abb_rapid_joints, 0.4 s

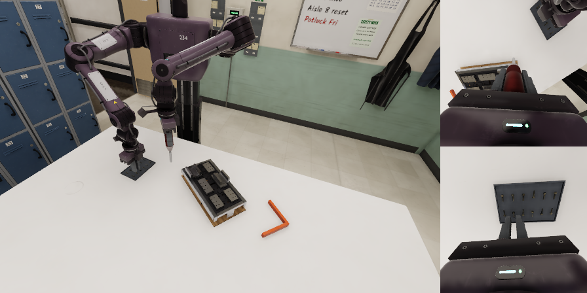R joints 81 24 -123 83 -52 -4 78, 466 -138 42, 0 0 -100, -95 31 0, 10. L joints 110 14 -121 94 -63 17 -76, 484 45 249, 0 0 -100, -90 -43 0, 33. Torso joints 818. Base. Camera 1137 272 753, -79 -2 -61, -9 99 9
T_ROB_R: MoveAbsJ [80.9,24.1,-123.3,83.1,-52.1,-4.3,78.4], vmax, fine, tool0;
T_ROB_R: g_MoveTo 10.1;
T_ROB_L: MoveAbsJ [109.7,13.8,-120.6,93.8,-63.2,17.3,-75.6], vmax, fine, tool0;
T_ROB_L: g_MoveTo 33.4;
Set_torso [818.4];
Set_base [0.0,0.0,0.0];

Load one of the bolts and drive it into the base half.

T_ROB_R: MoveAbsJ [78.2,21.7,-123.5,79.1,-50.7,-4.4,77.5], vmax, fine, tool0;
T_ROB_L: MoveAbsJ [109.7,13.7,-120.5,93.8,-63.3,17.3,-75.5], vmax, fine, tool0;
T_ROB_L: g_MoveTo 23.4;
Set_base [-0.1,-0.2,0.0];
